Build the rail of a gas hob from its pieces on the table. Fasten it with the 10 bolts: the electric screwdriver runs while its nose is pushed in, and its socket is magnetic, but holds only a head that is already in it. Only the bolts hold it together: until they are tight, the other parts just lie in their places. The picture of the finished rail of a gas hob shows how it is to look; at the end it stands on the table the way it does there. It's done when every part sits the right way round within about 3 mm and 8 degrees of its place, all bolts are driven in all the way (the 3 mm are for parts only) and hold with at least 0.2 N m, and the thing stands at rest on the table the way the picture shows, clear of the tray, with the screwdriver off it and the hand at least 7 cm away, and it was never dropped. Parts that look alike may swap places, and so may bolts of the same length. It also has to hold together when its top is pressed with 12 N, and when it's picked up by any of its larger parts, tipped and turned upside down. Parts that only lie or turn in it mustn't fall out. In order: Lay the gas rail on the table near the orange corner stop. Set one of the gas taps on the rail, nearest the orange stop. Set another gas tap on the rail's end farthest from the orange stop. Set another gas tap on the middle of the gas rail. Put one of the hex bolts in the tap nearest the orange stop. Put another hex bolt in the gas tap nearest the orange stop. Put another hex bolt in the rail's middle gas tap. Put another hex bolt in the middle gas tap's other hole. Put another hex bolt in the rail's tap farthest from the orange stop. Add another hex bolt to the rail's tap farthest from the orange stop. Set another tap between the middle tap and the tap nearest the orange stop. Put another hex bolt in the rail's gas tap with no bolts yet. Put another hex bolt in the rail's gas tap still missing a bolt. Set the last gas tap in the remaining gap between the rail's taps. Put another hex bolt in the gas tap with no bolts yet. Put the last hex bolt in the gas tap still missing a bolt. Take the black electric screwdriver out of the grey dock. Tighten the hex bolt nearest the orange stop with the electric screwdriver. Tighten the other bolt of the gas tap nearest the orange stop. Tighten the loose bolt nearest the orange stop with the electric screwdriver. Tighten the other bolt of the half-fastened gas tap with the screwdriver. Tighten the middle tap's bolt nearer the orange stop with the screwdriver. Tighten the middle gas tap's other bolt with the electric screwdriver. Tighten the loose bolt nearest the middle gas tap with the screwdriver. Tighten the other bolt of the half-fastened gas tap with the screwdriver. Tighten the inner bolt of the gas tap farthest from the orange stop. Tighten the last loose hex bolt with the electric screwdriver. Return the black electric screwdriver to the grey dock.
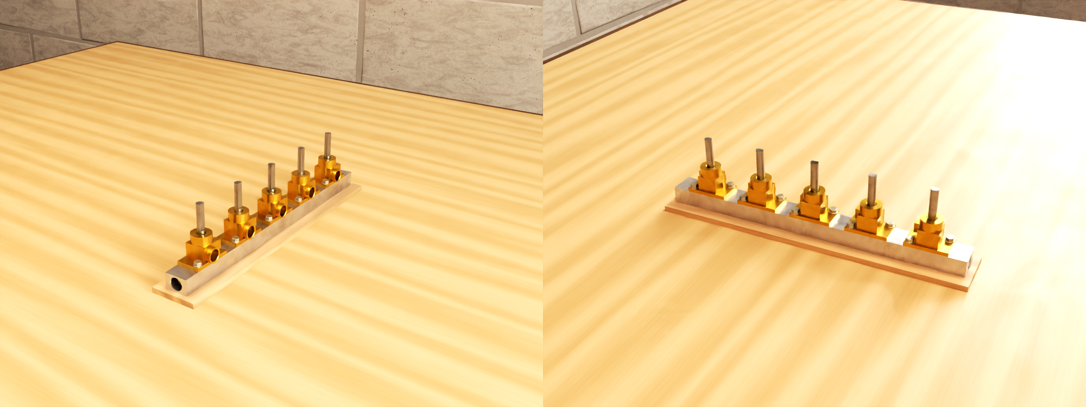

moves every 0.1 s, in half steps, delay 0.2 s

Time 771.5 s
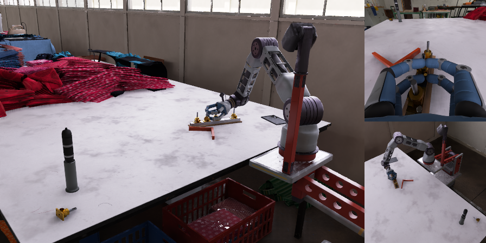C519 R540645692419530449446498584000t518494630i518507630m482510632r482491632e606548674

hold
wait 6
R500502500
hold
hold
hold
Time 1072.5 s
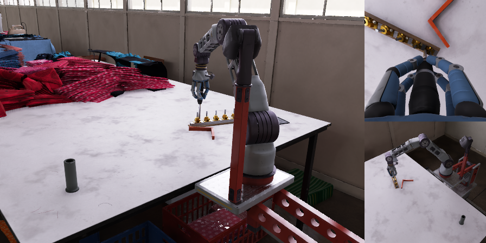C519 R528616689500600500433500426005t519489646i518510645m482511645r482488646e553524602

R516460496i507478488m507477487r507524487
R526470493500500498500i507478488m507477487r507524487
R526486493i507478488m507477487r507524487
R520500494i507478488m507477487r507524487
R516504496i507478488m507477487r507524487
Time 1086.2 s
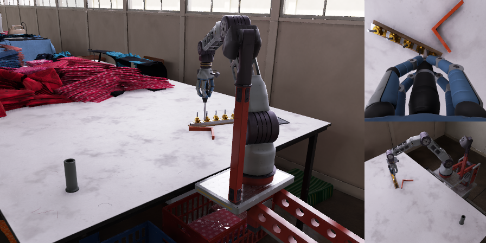C519 R534613687501600501433502426005t519489646i518510645m482511645r482488646e556521599

Ri508478488m508477488r508524487
Ri508478488m508477488r508524487
Ri508478488m508477488r508524487
Ri508478488m508477488r508524487
Ri508478488m508477488r508524487
Ri508478488m508477488r508524487
Ri508478488m508477488r508524487
Ri508478488m508477488r508524487
R500500500i508478488m508477488r508524487
R500504500i508478488m508477488r508524487
R500506500i508478488m508477488r508524487
R500504500i508478488m508477488r508524487
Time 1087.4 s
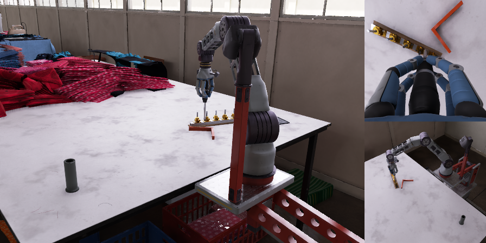C519 R534613687502600500433501426005t519489646i518510645m482511645r482488646e555521600

R500502500i508478488m508477488r508524487
R500504502i508478488m508477488r508524487
R500504502i508478488m508477488r508524487
R500504500i508478488m508477488r508524487
R500506500i508478488m508477488r508524487
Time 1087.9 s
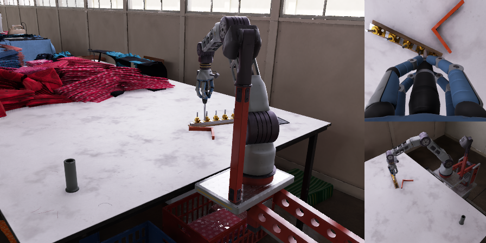C519 R534615687502600500433502426005t519489646i518510645m482511645r482488646e555522600

R500508500i508478488m508477488r508524487
R500508500i508478488m508477488r508524487
R500508498i508478488m508477488r508524487
R500510498i508478488m508477488r508524487
Ri508478488m508477488r508524487
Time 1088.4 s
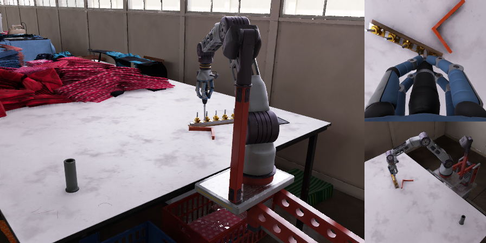C519 R534616687502600500433502426005t519489646i518510645m482511645r482488646e555522600

R500508500i508478488m508477488r508524487
Ri508478488m508477488r508524487
Ri508478488m508477488r508524487
Ri508478488m508477488r508524487
R500508500i508478488m508477488r508524487
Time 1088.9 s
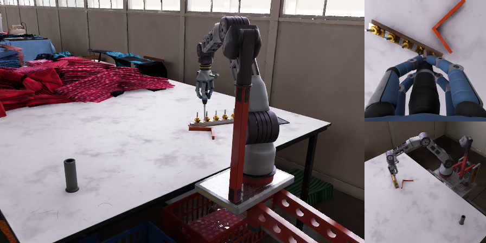C519 R534616687502600500433502426005t519489646i518510645m482511645r482488646e555522601

Ri508478488m508477488r508524487
Ri508478488m508477488r508524487
Ri508478488m508477488r508524487
R500508500i508478488m508477488r508524487
Ri508478488m508477488r508524487
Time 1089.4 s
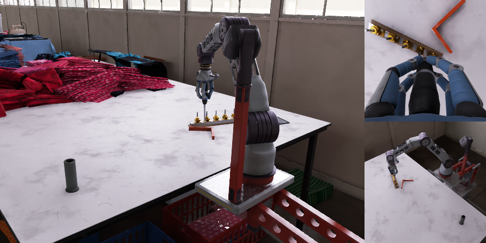C519 R534616687502600500433502426005t519489646i518510645m482511645r482488646e555522601

Ri508478488m508477488r508524487
R502508498i508478488m508477488r508524487
Ri508478488m508477488r508524487
R500508500i508478488m508477488r508524487
R500508500i508478488m508477488r508524487
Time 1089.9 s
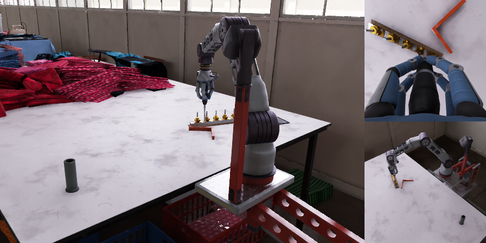C519 R534617687502600500433502426005t519489646i518510645m482511645r482488646e555522601

Ri508478488m508477488r508524487
Ri508478488m508477488r508524487
Ri508478488m508477488r508524487
R500508500i508478488m508477488r508524487
Ri508478488m508477488r508524487
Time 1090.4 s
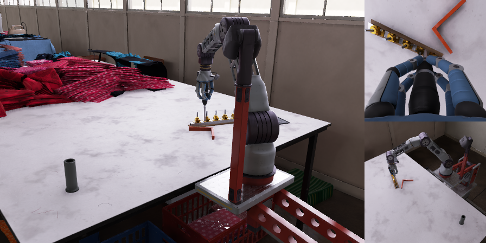C519 R534617687502600500433501426005t519489646i518510645m482511645r482488646e555522601

Ri508478488m508477488r508524487
R500508498i508478488m508477488r508524487
Ri508478488m508477488r508524487
R500508500i508478488m508477488r508524487
Ri508478488m508477488r508524487
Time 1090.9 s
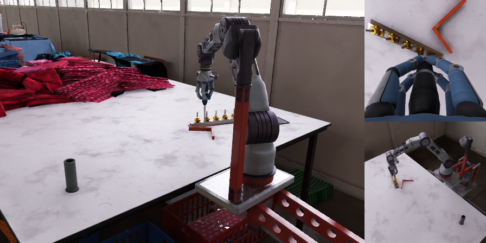C519 R534617687502600500433501426005t519489646i518510645m482511645r482488646e555522601

Ri508478488m508477488r508524487
Ri508478488m508477488r508524487
R500508498i508478488m508477488r508524487
Ri508478488m508477488r508524487
Ri508478488m508477488r508524487
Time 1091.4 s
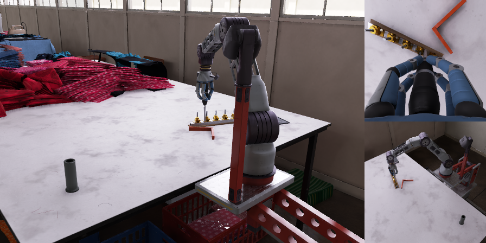C519 R534617687502600500433501425005t519489646i518510645m482511645r482488646e555522601

R500508500i508478488m508477488r508524487
Ri508478488m508477488r508524487
Ri508478488m508477488r508524487
Ri508478488m508477488r508524487
Ri508478488m508477488r508524487
Ri508478488m508477488r508524487
R500504500i508478488m508477488r508524487
R500498500i508478488m508477488r508524487
R500492500i508478488m508477488r508524487
R500486500i508478488m508477488r508524487
R500472498i508478488m508477488r508524487
R500456498i508478488m508477488r508524487
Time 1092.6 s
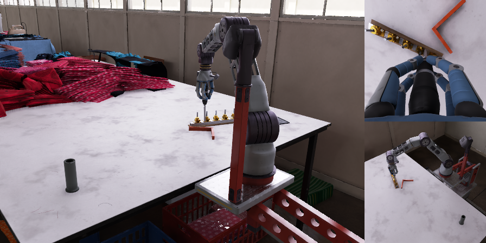C519 R534616687502600500433501426005t519489646i518510645m482511645r482488646e555522601

R502446502i508478488m508477488r508524487
R506438504500500502500i508478488m508477488r508524487
R520446518i508478488m508477488r508524487
R533468535500500502500i508478488m508477488r508524487
R531500535i508478488m508477488r508524487
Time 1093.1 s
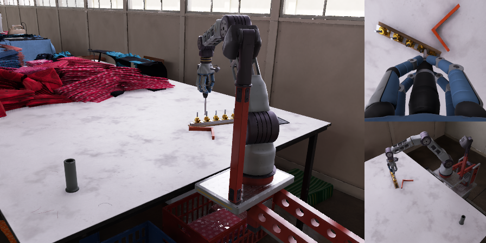C519 R535605687502600500433501426005t519489646i518510645m482511645r482488646e556520598

R521522522i508478488m508477488r508524487
R508530510i508478488m508477488r508524487
R504522504i508478488m508477488r508524487
R500512500i508478488m508477488r508524487
R500508500i508478488m508477488r508524487
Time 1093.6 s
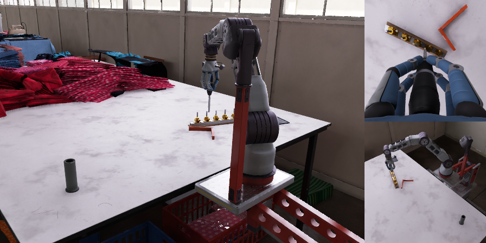C519 R541605694501600500433500426005t519489646i518510645m482511645r482488646e559523603

R500504500i508478488m508477488r508524487
R500502500i508478488m508477488r508524487
Ri508478488m508477488r508524487
Ri508478488m508477488r508524487
Ri508478488m508477488r508524487
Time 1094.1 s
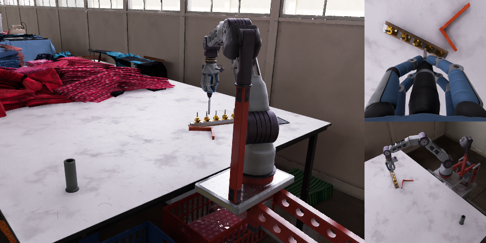C519 R541608694501600500433501426005t519489646i518510645m482511645r482488646e559524603

Ri508478488m508477488r508524487
Ri508478488m508477488r508524487
Ri508478488m508477488r508524487
Ri508478488m508477488r508524487
Ri508478488m508477488r508524487
Ri508478488m508477488r508524487
Ri508478488m508477488r508524487
Ri508478488m508477488r508524487
Ri508478488m508477488r508524487
Ri508478488m508477488r508524487
Ri508478488m508477488r508524487
Ri508478488m508477488r508524487
Ri508478488m508477488r508524487
Ri508478488m508477488r508524487
Ri508478488m508477488r508524487
Ri508478488m508477488r508524487
Ri508478488m508477488r508524487
Ri508478488m508477488r508524487
Ri508478488m508477488r508524487
Ri508478488m508477488r508524487
Ri508478488m508477488r508524487
Ri508478488m508477488r508524487
Ri508478488m508477488r508524487
Ri508478488m508477488r508524487
Ri508478488m508477488r508524487
Ri508478488m508477488r508524487
Ri508478488m508477488r508524487
Ri508478488m508477488r508524487
Ri508478488m508477488r508524487
Ri508478488m508477488r508524487
Ri508478488m508477488r508524487
Ri508478488m508477488r508524487
Ri508478488m508477488r508524487
Ri508478488m508477488r508524487
Ri508478488m508477488r508524487
Ri508478488m508477488r508524487
Ri508478488m508477488r508524487
Ri508478488m508477488r508524487
Ri508478488m508477488r508524487
Ri508478488m508477488r508524487
Ri508478488m508477488r508524487
Ri508478488m508477488r508524487
Ri508478488m508477488r508524487
Ri508478488m508477488r508524487
Ri508478488m508477488r508524487
Ri508478488m508477488r508524487
Ri508478488m508477488r508524487
Ri508478488m508477488r508524487
Ri508478488m508477488r508524487
Ri508478488m508477488r508524487
Ri508478488m508477488r508524487
Ri508478488m508477488r508524487
Ri508478488m508477488r508524487
Ri508478488m508477488r508524487
Ri508478488m508477488r508524487
Ri508478488m508477488r508524487
Ri508478488m508477488r508524487
Ri508478488m508477488r508524487
Ri508478488m508477488r508524487
Ri508478488m508477488r508524487
Ri508478488m508477488r508524487
Ri508478488m508477488r508524487
Ri508478488m508477488r508524487
Ri508478488m508477488r508524487
Ri508478488m508477488r508524487
Ri508478488m508477488r508524487
Ri508478488m508477488r508524487
Ri508478488m508477488r508524487
Ri508478488m508477488r508524487
Ri508478488m508477488r508524487
Ri508478488m508477488r508524487
Ri508478488m508477488r508524487
Ri508478488m508477488r508524487
Ri508478488m508477488r508524487
Ri508478488m508477488r508524487
Ri508478488m508477488r508524487
Ri508478488m508477488r508524487
Ri508478488m508477488r508524487
Ri508478488m508477488r508524487
Ri508478488m508477488r508524487
Ri508478488m508477488r508524487
Ri508478488m508477488r508524487
Ri508478488m508477488r508524487
Ri508478488m508477488r508524487
Ri508478488m508477488r508524487
Ri508478488m508477488r508524487
Ri508478488m508477488r508524487
Ri508478488m508477488r508524487
Ri508478488m508477488r508524487
Ri508478488m508477488r508524487
Ri508478488m508477488r508524487
Ri508478488m508477488r508524487
Ri508478488m508477488r508524487
Ri508478488m508477488r508524487
Ri508478488m508477488r508524487
Ri508478488m508477488r508524487
Ri508478488m508477488r508524487
Ri508478488m508477488r508524487
Ri508478488m508477488r508524487
Ri508478488m508477488r508524487
Ri508478488m508477488r508524487
R500500500i508478488m508477488r508524487
R498504498i508478488m508477488r508524487
R498508498502500498500i508478488m508477488r508524487
R500508498i508478488m508477488r508524487
R500508498i508478488m508477488r508524487
R500508498i508478488m508477488r508524487
R500508498i508478488m508477488r508524487
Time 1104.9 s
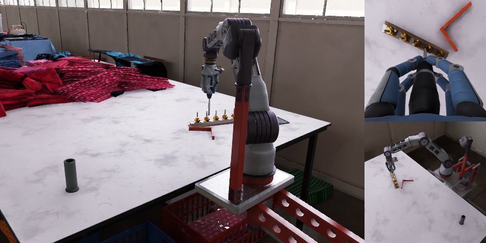C519 R541610694502600501433502426005t519489646i518510645m482511645r482488646e558524603

R500506500i508478488m508477488r508524487
R500506500i508478488m508477488r508524487
R500508500i508478488m508477488r508524487
R500506500i508478488m508477488r508524487
Ri508478488m508477488r508524487
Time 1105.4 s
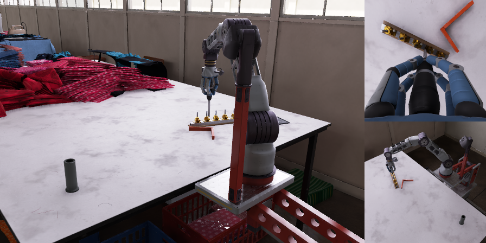C519 R541612693502600501433502426005t519489646i518510645m482511645r482488646e558524603

Ri508478488m508477488r508524487
Ri508478488m508477488r508524487
Ri508478488m508477488r508524487
Ri508478488m508477488r508524487
Ri508478488m508477488r508524487
Ri508478488m508477488r508524487
Ri508478488m508477488r508524487
Ri508478488m508477488r508524487
R500502500i508478488m508477488r508524487
R500506500i508478488m508477488r508524487
R500508500i508478488m508477488r508524487
R500504500i508478488m508477488r508524487
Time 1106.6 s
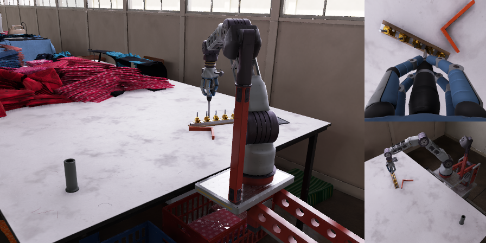C519 R541614693502600501433502426005t519489646i518510645m482511645r482488646e558524604

R500504500i508478488m508477488r508524487
R500502500i508478488m508477488r508524487
R500502500i508478488m508477488r508524487
R500504500i508478488m508477488r508524487
R500508500i508478488m508477488r508524487
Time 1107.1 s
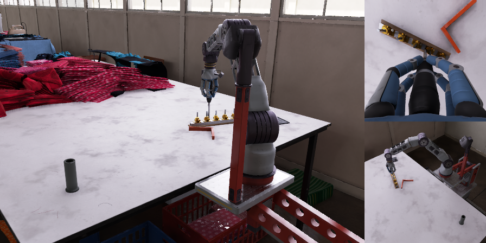C519 R541615694501600501433502426005t519489646i518510645m482511645r482488646e558525604

Ri508478488m508477488r508524487
R500510498i508478488m508477488r508524487
Ri508478488m508477488r508524487
R500510500i508478488m508477488r508524487
Ri508478488m508477488r508524487
Ri508478488m508477488r508524487
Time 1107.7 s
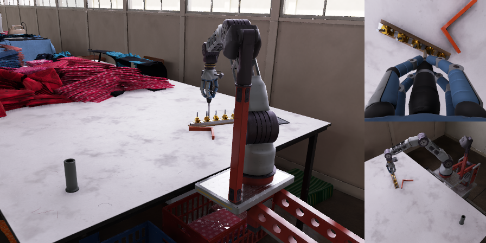C519 R541616694501600501433502426005t519489646i518510645m482511645r482488646e558525604

Ri508478488m508477488r508524487
Ri508478488m508477488r508524487
Ri508478488m508477488r508524487
R500510500i508478488m508477488r508524487
Ri508478488m508477488r508524487
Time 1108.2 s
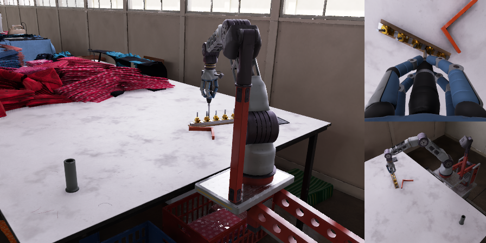C519 R541616694502600501433502426005t519489646i518510645m482511645r482488646e558525604

Ri508478488m508477488r508524487
Ri508478488m508477488r508524487
Ri508478488m508477488r508524487
Ri508478488m508477488r508524487
Ri508478488m508477488r508524487
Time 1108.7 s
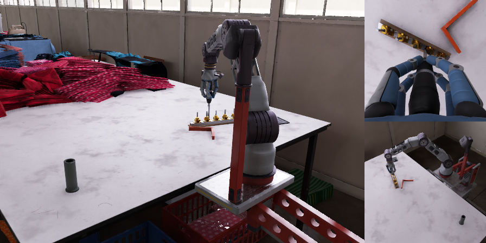C519 R541616694502600501433502426005t519489646i518510645m482511645r482488646e558525605

R500510500i508478488m508477488r508524487
Ri508478488m508477488r508524487
Ri508478488m508477488r508524487
R500508498i508478488m508477488r508524487
Ri508478488m508477488r508524487
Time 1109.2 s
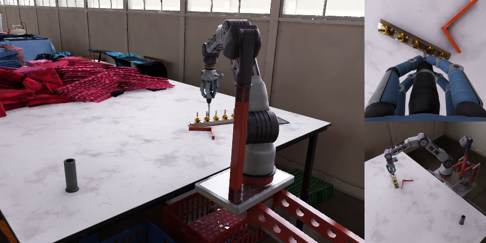C519 R541617694502600501433502426005t519489646i518510645m482511645r482488646e558525605

Ri508478488m508477488r508524487
R500510500i508478488m508477488r508524487
Ri508478488m508477488r508524487
Ri508478488m508477488r508524487
Ri508478488m508477488r508524487
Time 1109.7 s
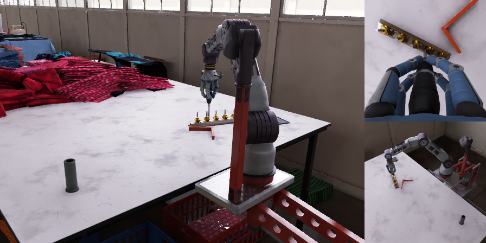C519 R541617694502600501433502426005t519489646i518510645m482511645r482488646e558525605

Ri508478488m508477488r508524487
Ri508478488m508477488r508524487
Ri508478488m508477488r508524487
R500510500i508478488m508477488r508524487
Ri508478488m508477488r508524487
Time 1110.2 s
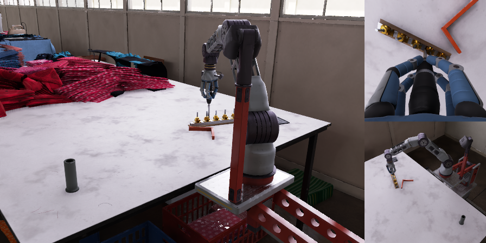C519 R541617694502600501433502426005t519489646i518510645m482511645r482488646e558525605

Ri508478488m508477488r508524487
Ri508478488m508477488r508524487
Ri508478488m508477488r508524487
Ri508478488m508477488r508524487
Ri508478488m508477488r508524487
Ri508478488m508477488r508524487
Ri508478488m508477488r508524487
Ri508478488m508477488r508524487
R500506498i508478488m508477488r508524487
R500500500i508478488m508477488r508524487
R498494500i508478488m508477488r508524487
